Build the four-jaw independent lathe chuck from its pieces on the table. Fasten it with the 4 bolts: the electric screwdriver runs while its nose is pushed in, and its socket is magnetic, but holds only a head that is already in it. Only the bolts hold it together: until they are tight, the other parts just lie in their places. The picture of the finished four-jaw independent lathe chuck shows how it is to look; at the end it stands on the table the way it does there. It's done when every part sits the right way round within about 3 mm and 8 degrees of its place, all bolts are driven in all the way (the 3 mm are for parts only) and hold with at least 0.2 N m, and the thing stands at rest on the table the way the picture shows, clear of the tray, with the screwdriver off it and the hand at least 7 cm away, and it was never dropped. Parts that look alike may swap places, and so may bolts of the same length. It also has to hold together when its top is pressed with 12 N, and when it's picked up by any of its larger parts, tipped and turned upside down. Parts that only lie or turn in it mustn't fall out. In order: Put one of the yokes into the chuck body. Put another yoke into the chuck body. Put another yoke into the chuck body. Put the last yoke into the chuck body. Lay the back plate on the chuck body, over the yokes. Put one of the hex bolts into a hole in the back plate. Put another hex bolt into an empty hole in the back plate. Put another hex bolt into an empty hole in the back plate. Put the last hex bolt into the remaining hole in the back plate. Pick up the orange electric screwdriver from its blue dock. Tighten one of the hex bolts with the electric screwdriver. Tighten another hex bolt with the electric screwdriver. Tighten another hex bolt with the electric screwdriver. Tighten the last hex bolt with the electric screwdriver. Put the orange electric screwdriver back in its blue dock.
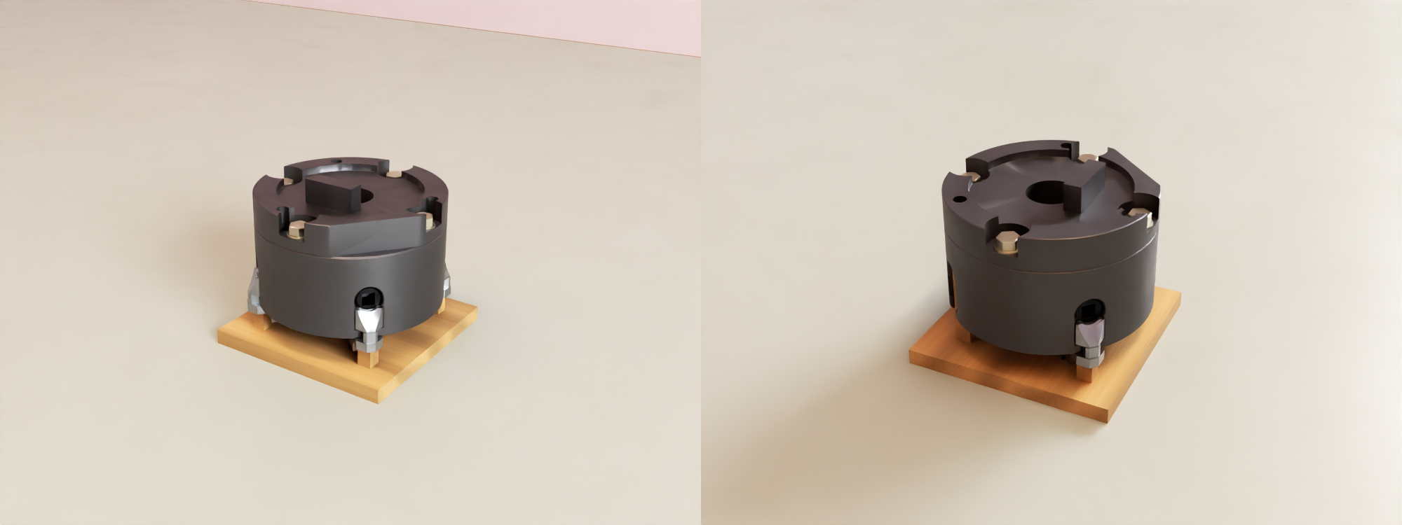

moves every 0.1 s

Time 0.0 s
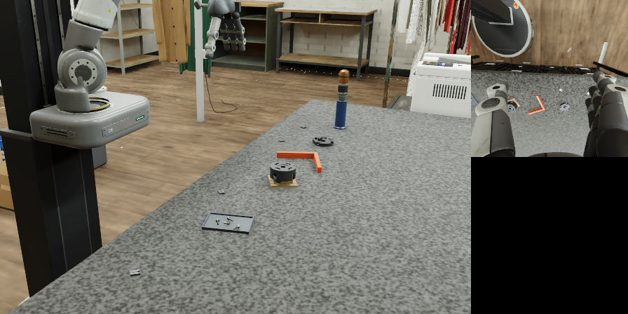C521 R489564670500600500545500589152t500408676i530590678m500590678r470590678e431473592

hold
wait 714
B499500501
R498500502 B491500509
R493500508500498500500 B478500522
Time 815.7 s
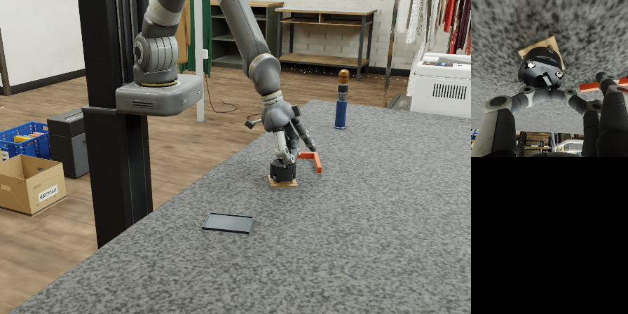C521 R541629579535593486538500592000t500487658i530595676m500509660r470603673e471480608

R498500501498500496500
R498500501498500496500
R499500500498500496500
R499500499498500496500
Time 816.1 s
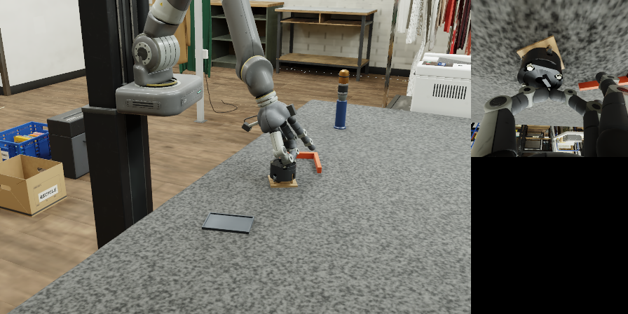C521 R541629580542589483538499592000t500487658i530595676m500509660r470603673e478479620

R500500499
R500500499499500499500
hold
R500500500
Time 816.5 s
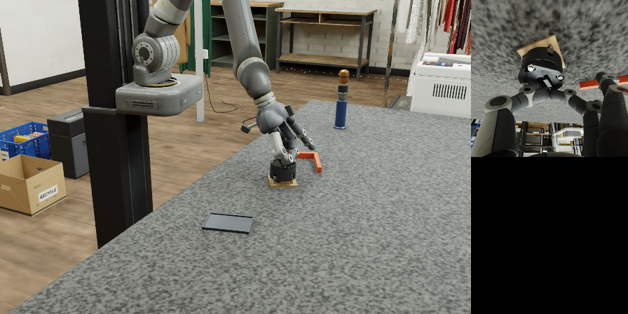C521 R541629580544588482538500592000t500487658i530595676m500509660r470603673e480479622

hold
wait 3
Rt500503498m500496498r500503498
Rt500501500m500499500r500501499
Rt500499500m500501500r500501500
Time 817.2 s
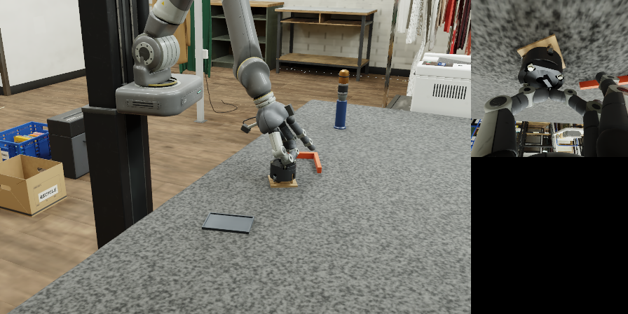C521 R541629580544588482538500592000t500486658i530595676m500509660r470601675e480479622

Rt500497500m500503500
Rt500496500m500504500
Rt500496500m500505500
Ri500504498m500504500r500502499
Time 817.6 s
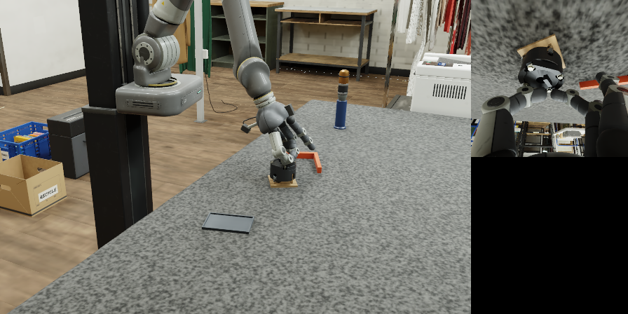C521 R541629580544588482538500592005t500483658i530595676m500512660r470603673e480479622

Rm500503500
Rr500502499
hold
R500499500
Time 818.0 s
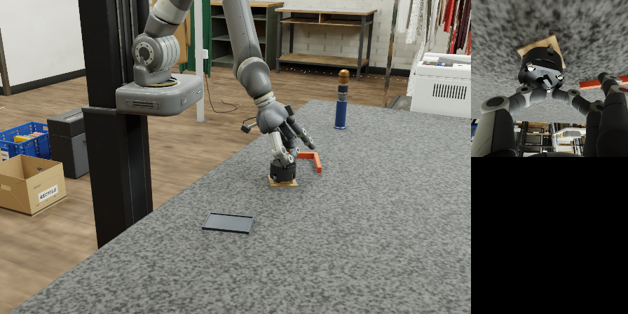C521 R541629580544588482538500592009t500482658i530598674m500515660r470606672e480479622

R500496500501500501500
R500495501501500503500i500510495r500507495
R499499502502500504500i500515491r500508494e485499483
R498502503503500504500i500516490r500514490
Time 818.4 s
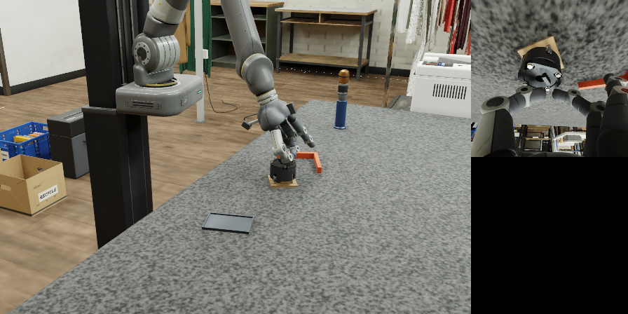C521 R540628580540590484538499592009t500482658i530609669m500515660r470609670e476478618

R500499500502500504500i500515489r500511491
R502495497500500503500i500511492
R502497497500500503500i500508493
R501500500501500503500i500505496r500506495e484507473
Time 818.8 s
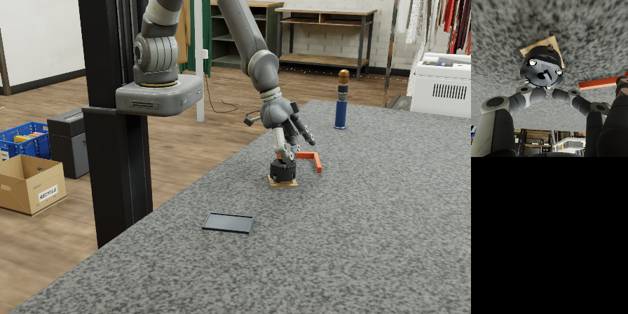C521 R541627580535592485538501592009t500482658i530622659m500515660r470614666e467479607

R500499500502500503500r500506495
R500496500502500503500e482508475
R501496499502500503500r500505496
R502497499502500503500r500505496
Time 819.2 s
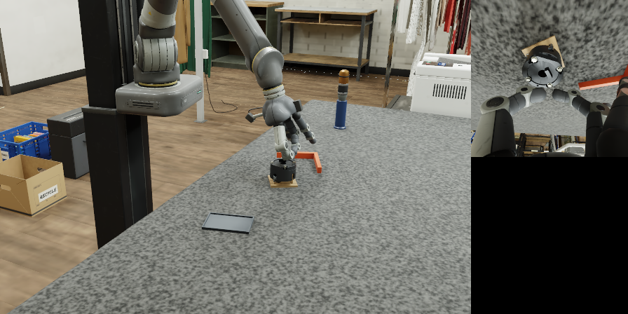C521 R541626579531594487539500592009t500482658i530625657m500515660r470616665e460482597

R501498500501500503500r500505496e494506488
R501498501501500503500r500505496
R501497499503500507500r500505496
R502495499506500514500r500505496
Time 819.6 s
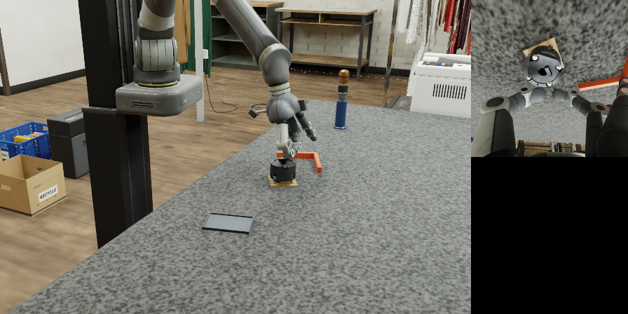C521 R541624579521597490538501592009t500482658i530625657m500515660r470622659e458485591

R503494499508500517500
R503494500507500516500
R502495501505500513500r500502498
R501498501503500507500
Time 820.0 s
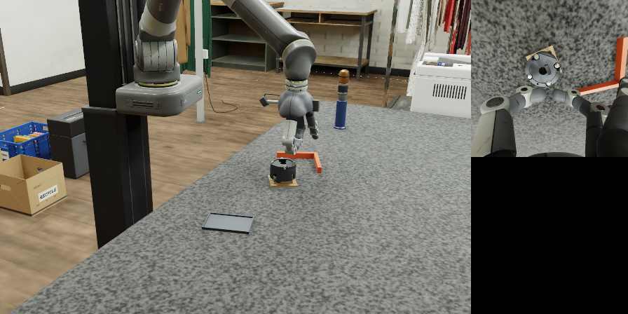C521 R542622579501600500538500592009t500482658i530625657m500515660r470623659e462492584

R500500500
hold
hold
hold
hold
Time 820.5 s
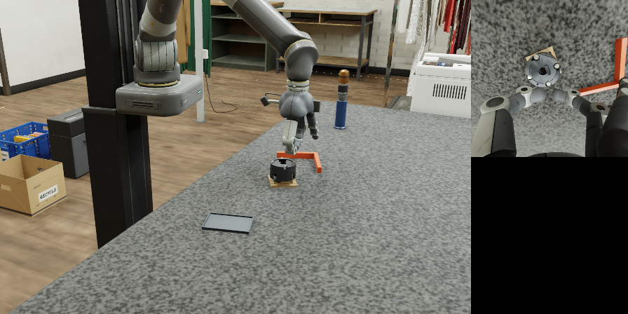C521 R542622579500600500538500592009t500482658i530625657m500515660r470623659e463493583

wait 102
Rt500498502i500499501m500503503r500501499
Rt500484513i500492506m500516512r500495504
Rt500461521i500480515m500543521r500482513
Rt500442517i500474517m500558516r500473516
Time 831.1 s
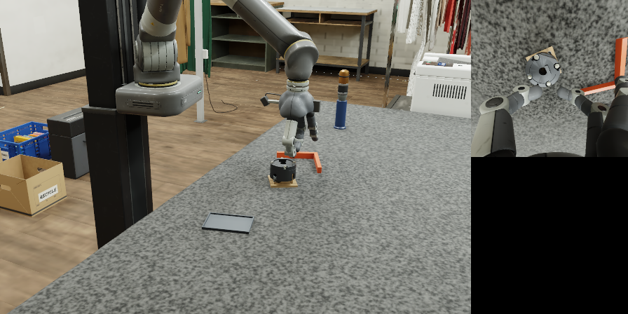C521 R542622579500600500538500592041t500468671i530617663m500532673r470614666e463493583

Rt500440506i500474515m500553506r500478512
Rt500462499
Rt500482497m500515498r500495502
Rt500492497i500497501m500509498
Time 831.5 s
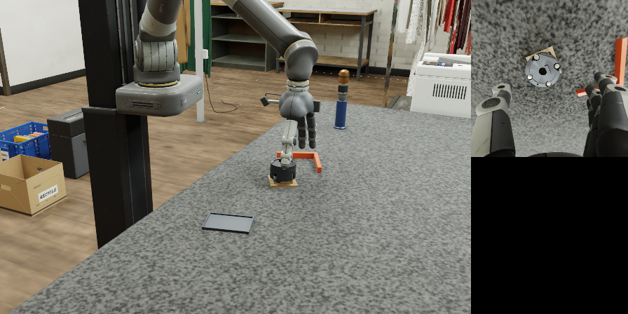C521 R542622579500600500538500592149t500413678i530592678m500585680r470592678e463493583

Rr500498500
hold
Rt500497499
hold
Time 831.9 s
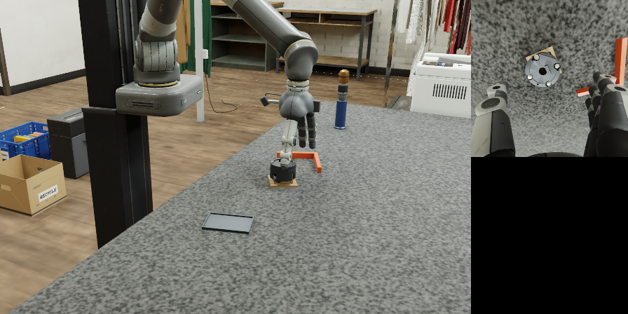C521 R542622579500600500538500592152t500407676i530590678m500590678r470590678e463493583

hold
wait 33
R501499503499497500500t500507500i500493500m500494500r500493500
R504498511496489500500t500512500i500488500m500488500r500488500e503497505
R507497520492481499500t500511500i500489500r500488500
